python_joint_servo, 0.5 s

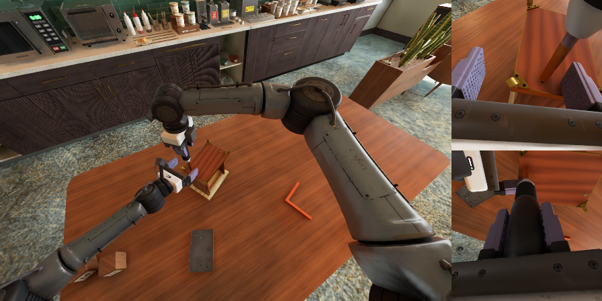R joints 99 20 -96 86 99 -87 19, 563 -49 357, 1 1 -100, 73 -69 0, 34. L joints 63 30 -89 96 2 -12 -114, 583 -25 211, 54 -80 -26, -83 -56 1, 94. Torso joints 382. Base. Head -27 54. Camera 225 -33 762, 52 -27 -81, -45 -89 0
right.servo_j([1.731, 0.353, -1.668, 1.504, 1.725, -1.525, 0.325])
right.gripper.move(0.034)
left.servo_j([1.092, 0.530, -1.546, 1.672, 0.027, -0.207, -1.987])
left.gripper.move(0.094)
torso.move(0.382)
base.move(0.000, 0.000, 0.000)
head.move(-0.471, 0.942)

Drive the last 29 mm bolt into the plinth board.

right.servo_j([1.727, 0.354, -1.680, 1.508, 1.720, -1.511, 0.327])
right.gripper.move(0.000)
left.servo_j([1.094, 0.531, -1.550, 1.676, 0.027, -0.212, -1.989])
torso.move(0.381)
head.move(-0.473, 0.941)
